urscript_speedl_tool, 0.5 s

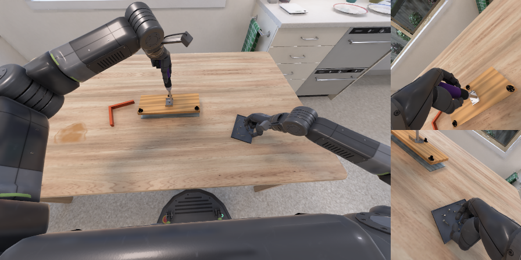R 246 520 316, -16 98 -9, -28 4 96, 1, tips 18 35 106, 18 59 108, 6 43 74, -10 40 66, -22 39 60. L -117 342 471, -5 100 -7, 1 -7 -100, 22, tips 16 -28 124, 24 -65 125, 7 -66 124, -10 -43 56, -22 -42 51. Base. Head -3 53. Camera 554, 0 85 53, 100 0 0

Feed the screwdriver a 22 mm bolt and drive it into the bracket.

speedl(in_tool([0.000, -0.001, 0.000, 0.00, 0.00, 0.00]), a=5) # right
rq_move(253) # right
set_thumb([0.000, 0.000, 0.000]) # right
set_index([0.000, 0.000, 0.000]) # right
set_middle([0.000, 0.000, 0.000]) # right
set_ring([0.000, 0.000, 0.000]) # right
set_little([0.000, 0.000, 0.000]) # right
speedl(in_tool([0.001, -0.001, 0.006, 0.00, 0.00, 0.00]), a=5) # left
rq_move(235) # left
set_thumb([0.000, 0.000, 0.000]) # left
set_index([0.000, 0.000, 0.000]) # left
set_middle([0.000, 0.000, 0.000]) # left
set_ring([0.000, 0.000, 0.000]) # left
set_little([0.000, 0.000, 0.000]) # left
set_base([0.000, 0.000, 0.000])
set_head([0.00, 0.00])
